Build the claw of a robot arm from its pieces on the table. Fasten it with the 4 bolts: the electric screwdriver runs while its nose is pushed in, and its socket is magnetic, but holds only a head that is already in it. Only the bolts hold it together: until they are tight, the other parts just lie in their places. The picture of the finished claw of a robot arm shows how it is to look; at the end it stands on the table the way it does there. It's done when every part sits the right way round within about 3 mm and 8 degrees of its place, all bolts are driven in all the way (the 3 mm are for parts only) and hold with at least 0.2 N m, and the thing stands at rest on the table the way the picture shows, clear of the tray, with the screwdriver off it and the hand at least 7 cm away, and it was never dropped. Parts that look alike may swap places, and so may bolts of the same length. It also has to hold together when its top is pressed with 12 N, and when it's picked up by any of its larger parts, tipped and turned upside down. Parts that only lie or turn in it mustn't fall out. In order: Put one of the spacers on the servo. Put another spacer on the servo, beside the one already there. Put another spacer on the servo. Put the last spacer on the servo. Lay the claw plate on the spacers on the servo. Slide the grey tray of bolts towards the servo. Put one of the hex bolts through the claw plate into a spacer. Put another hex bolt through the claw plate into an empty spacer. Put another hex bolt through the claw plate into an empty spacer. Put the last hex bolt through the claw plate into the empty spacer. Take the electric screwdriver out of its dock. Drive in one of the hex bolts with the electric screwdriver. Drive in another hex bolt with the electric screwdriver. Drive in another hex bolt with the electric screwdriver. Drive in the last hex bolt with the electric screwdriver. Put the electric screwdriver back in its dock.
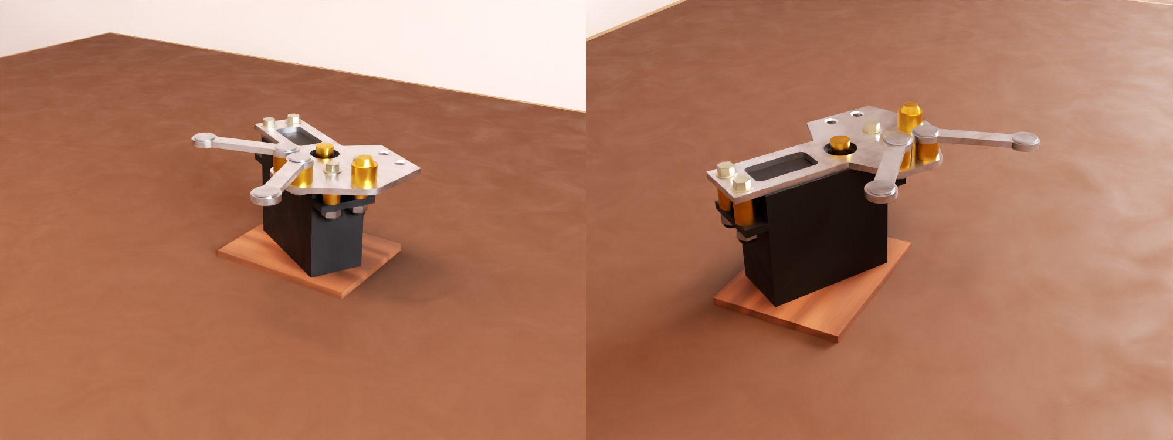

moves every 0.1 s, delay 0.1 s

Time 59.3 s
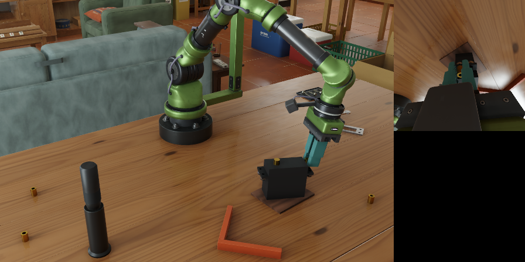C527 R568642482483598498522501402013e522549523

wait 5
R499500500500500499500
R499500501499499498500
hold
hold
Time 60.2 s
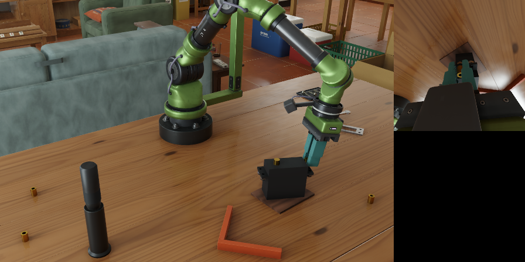C527 R568642483485599496523500403013e521549523

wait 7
R500500500500500500514
R500500500500500500505
hold
hold
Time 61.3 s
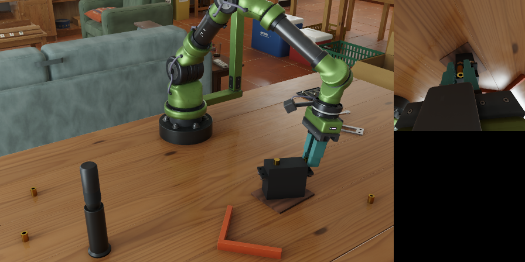C527 R568642483484599497523500403023e521549523

hold
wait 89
R502498500
R505495501
R507488501500500499500
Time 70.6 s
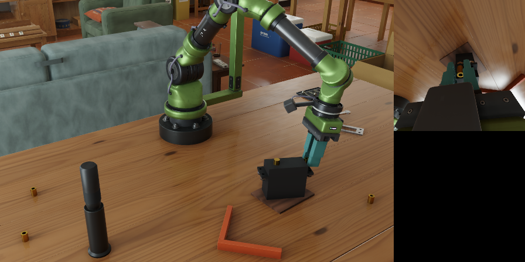C527 R569641483485599497522500403018e521549523

R509479500500501499506
R520484495500502498500
R535499488500504496500
R544512484501505495500
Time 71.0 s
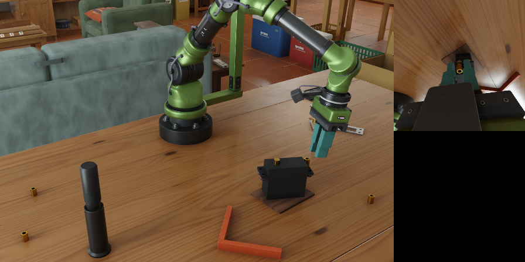C527 R576635481487599497520500402024e525552522

R547518482501506494500
R546520483500506494500
R543520484500505494500
R538521486500505495500
